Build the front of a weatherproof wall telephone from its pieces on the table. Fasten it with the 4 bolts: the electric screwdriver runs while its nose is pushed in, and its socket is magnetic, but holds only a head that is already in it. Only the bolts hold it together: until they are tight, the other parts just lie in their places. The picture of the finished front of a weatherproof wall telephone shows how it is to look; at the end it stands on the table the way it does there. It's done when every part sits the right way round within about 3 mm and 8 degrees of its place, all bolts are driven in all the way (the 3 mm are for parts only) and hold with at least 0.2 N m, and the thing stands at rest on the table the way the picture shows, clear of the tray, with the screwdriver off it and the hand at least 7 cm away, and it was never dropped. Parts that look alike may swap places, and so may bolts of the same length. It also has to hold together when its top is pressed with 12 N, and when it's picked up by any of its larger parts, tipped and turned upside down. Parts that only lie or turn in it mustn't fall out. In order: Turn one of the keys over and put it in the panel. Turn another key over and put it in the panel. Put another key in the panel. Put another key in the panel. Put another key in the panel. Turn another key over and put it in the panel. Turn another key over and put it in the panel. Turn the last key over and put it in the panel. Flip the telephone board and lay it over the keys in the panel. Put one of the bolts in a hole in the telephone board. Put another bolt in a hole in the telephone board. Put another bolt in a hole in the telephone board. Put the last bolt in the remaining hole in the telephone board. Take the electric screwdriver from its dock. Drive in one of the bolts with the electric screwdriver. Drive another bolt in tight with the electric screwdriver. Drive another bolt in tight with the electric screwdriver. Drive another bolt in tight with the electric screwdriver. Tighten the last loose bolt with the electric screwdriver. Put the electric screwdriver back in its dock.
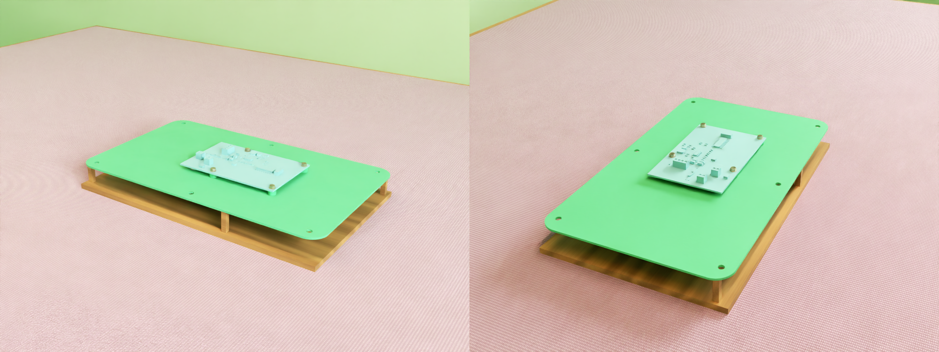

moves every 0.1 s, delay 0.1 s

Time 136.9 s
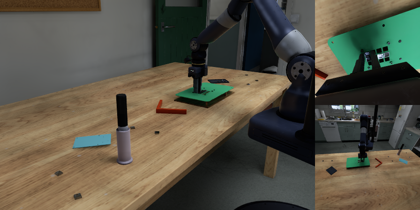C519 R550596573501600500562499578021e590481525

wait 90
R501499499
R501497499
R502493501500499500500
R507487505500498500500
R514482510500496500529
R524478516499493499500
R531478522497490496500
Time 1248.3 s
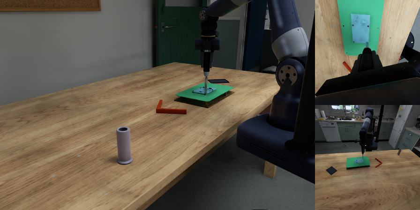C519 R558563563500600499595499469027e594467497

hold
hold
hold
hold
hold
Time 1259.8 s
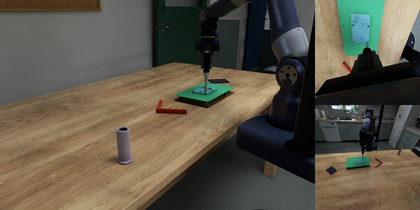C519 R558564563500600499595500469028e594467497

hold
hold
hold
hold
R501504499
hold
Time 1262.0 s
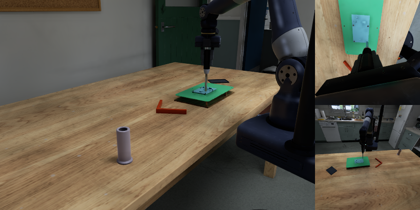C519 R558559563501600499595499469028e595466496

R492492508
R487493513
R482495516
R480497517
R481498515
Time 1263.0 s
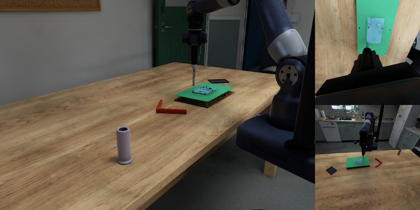C519 R545557575501600499595499469028e587474506

R501498499
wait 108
R500500499501501500500
R500502498
R500503497
R501504497
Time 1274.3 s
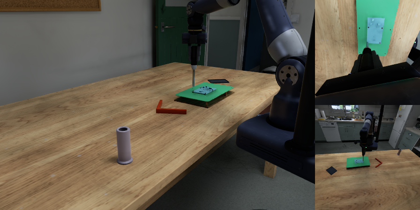C519 R544558574501600500595499468028e587473505

R501504498
R501504499
R501503499
R501501499
R501501499
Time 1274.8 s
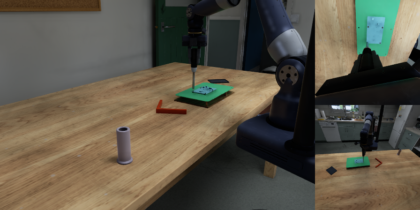C519 R545560574501600500595499468028e587474506

R500502499
hold
R501499499
hold
hold
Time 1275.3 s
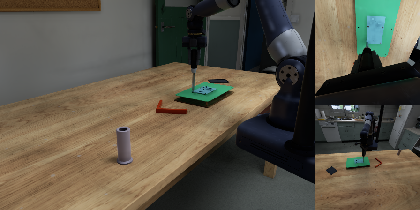C519 R544561574501600500595499468028e586474506

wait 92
R501500499
R500501499
R500501499
R500501500
hold
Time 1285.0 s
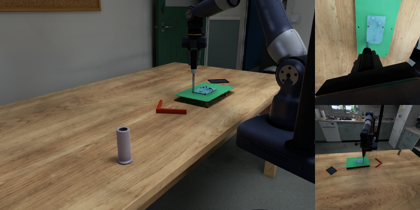C519 R544562573501600500595499468028e586474506

R501500499
R501499499
hold
hold
hold
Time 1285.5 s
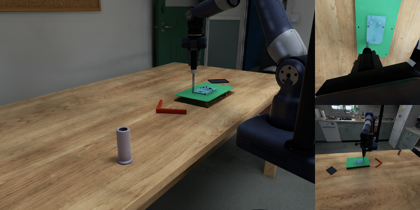C519 R544563573501600500595499468028e586474506

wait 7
R500499500
hold
R501499500
R502499500
R502499499
R502499498
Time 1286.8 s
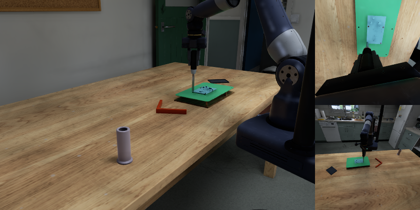C519 R544563574501600500595499468028e586474506

R501500498
R500499498
R499499499
R499499500
R500499501
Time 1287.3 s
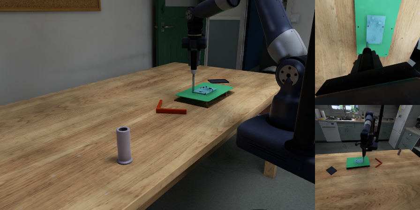C519 R544563573501600500595499468028e586474506

R501499502
hold
R502500500
hold
R501499499
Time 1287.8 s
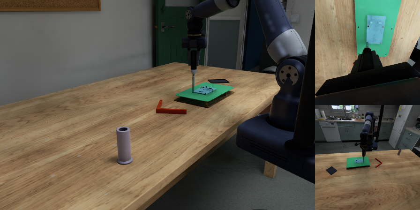C519 R544563574501600499595499468028e586474507

hold
R500497500
hold
hold
hold
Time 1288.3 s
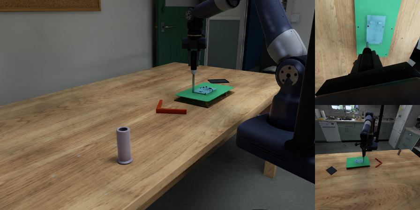C519 R544563573501600499595499468028e586474506

hold
hold
hold
hold
hold
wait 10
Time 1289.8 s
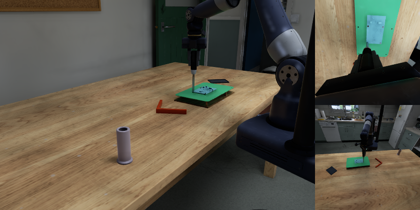C519 R544563573501600499595499468028e586474506

hold
hold
hold
hold
hold
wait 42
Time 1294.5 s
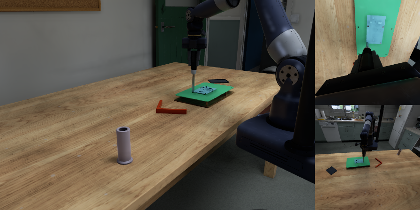C519 R544563573501600499595499468028e586474506

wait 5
R501500500
R501502500
R501504500
R500506500
R500504500
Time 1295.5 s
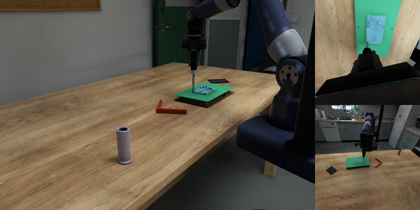C519 R544564573501600499595499468028e586474507

hold
R501504500
hold
hold
hold
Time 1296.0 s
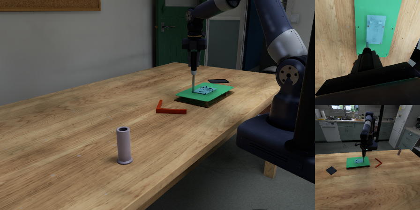C519 R544564573501600500595499468028e586475507

R500505500
R500504500
hold
hold
hold
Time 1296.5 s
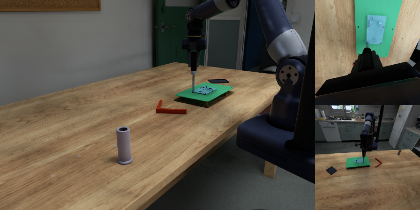C519 R544564573501600499595499469028e586475507

hold
R501504500
hold
hold
hold
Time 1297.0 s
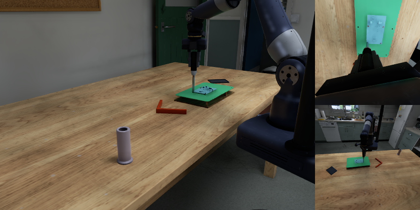C519 R544564573501600500595499468028e586475507

hold
R500504500
hold
hold
hold
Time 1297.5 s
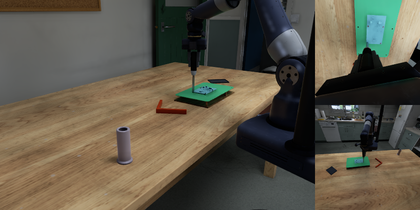C519 R544564573501600500595499468028e586475507

hold
hold
hold
hold
hold
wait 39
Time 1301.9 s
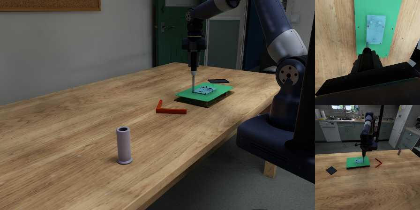C519 R544564573501600500595499468028e586475507

hold
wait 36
R501504500
R501502500501500501500
R502499500
R502495500
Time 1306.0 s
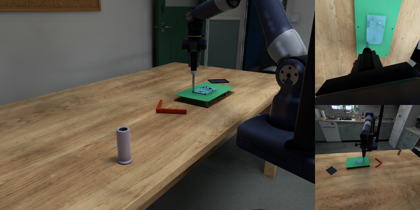C519 R544564573501600500595499468028e586474507

R500490498
R498483494
R494480486
R490482477
R485485468
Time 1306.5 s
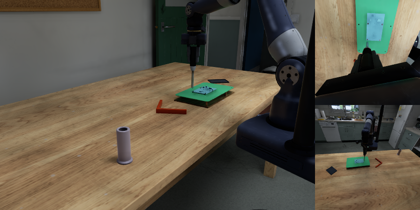C519 R542557569500600501595500468028e587472503

R482489459
R481492454
R480493453
R479493453
R479493452
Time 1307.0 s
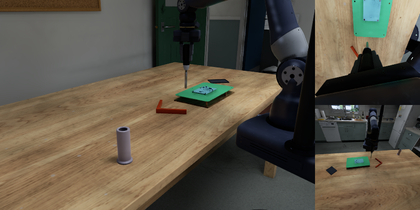C519 R529552544500600501595500468028e587466488

R480494452
R482495452
R482495452
R480495451
R479494451
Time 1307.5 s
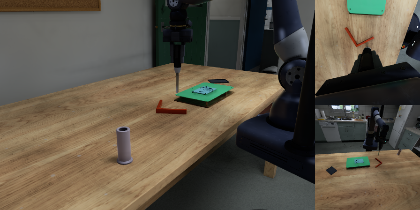C519 R517549517500600501595500468028e587463477

R479494452
R479494452
R479494452
R479494452
R479494452
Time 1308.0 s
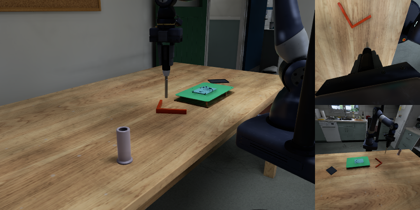C519 R506547494501600501595500468028e584463471

R479494453
R480493453
R481493453
R481494453
R481495453
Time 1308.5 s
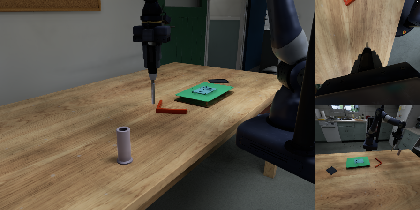C519 R492544465501600501595500468028e575466463

R480495454
R480495455
R481496456
R483498459
R484500461
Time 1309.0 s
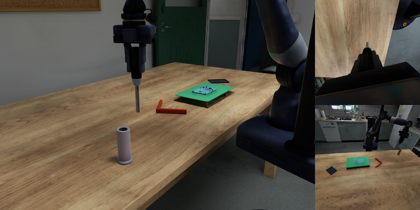C519 R481542441501600501595500468028e564473454

R486502466
R488501471
R491500478
R493500486
R497500493
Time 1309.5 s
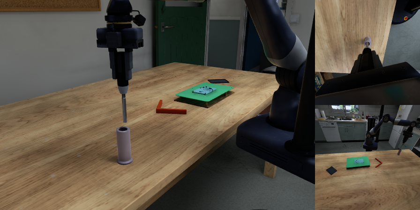C519 R474543427500600501595500468028e557479448

R500499498
hold
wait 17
R500500500
R500504500
R500509501
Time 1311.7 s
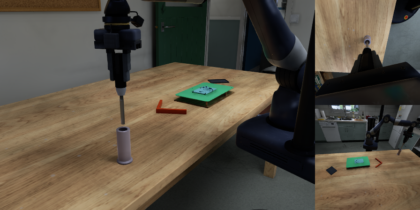C519 R473545425500600501595500468028e556480447

R500515501
R501520501499500500500
R503523501
R504524502
R503525501
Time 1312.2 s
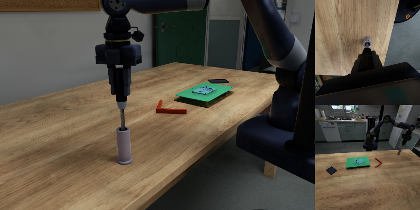C519 R474556426500600500595500468028e555481447

R501525501
R500520500
R501515500
R501510501
R501506501
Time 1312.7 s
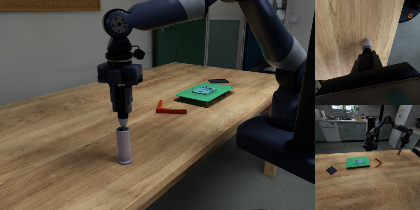C519 R474567426501600500595499468028e552483446

hold
R501499500
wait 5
R501500501
R500501501
R500503501
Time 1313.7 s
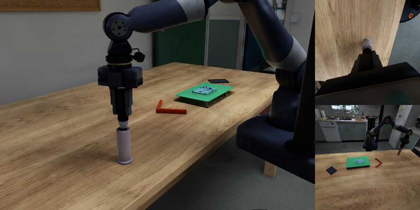C519 R474568426500600500595500468028e552484446

R501503501
R501503501
R501502501
R501503501
R501498501
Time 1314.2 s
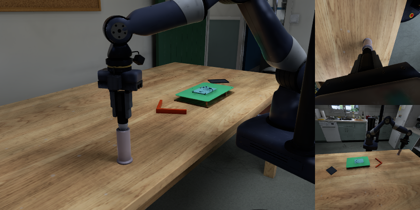C519 R473570426500600499595500468028e551484446

hold
hold
R501498501
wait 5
R501499501
R500500501
R500500502
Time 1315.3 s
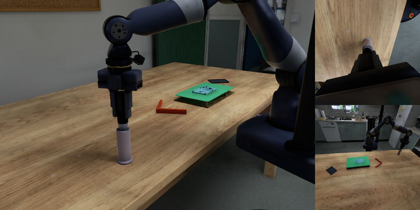C519 R473570426500600499595499468028e551484446

R501501503
R502500503
R504500503
R504500501
R504500499
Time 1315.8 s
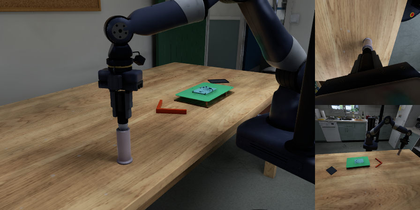C519 R474570426499600499595500468028e552483446

R502500498
R500500498
R498500500
R497499503
R499499505
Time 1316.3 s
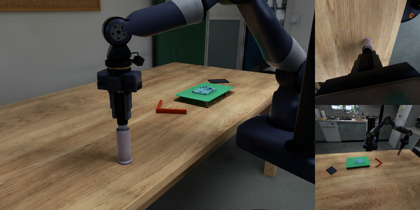C519 R473571426501600500595499468028e551485446

R501500505
R503500505
R505500504
R504500503502500500500
R502500501
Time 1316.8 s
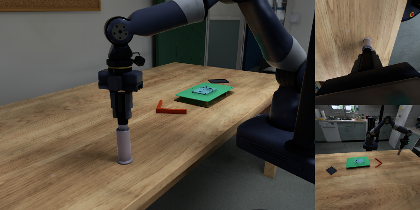C519 R474571426499600498595500468028e552483447

R501500501
hold
hold
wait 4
R501500502501500500516
hold
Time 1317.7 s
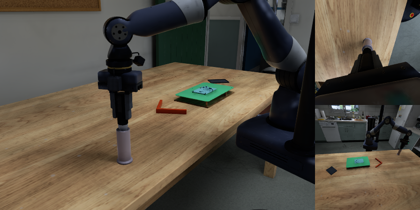C519 R473571426500600499595500468028e551484446

hold
hold
hold
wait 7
R501499500500500500510
R501493501
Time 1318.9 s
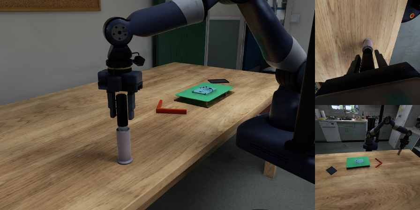C519 R473571426500600500595500468044e551484446

R501484501
R502471501
R503461500
R502457500
R501459500
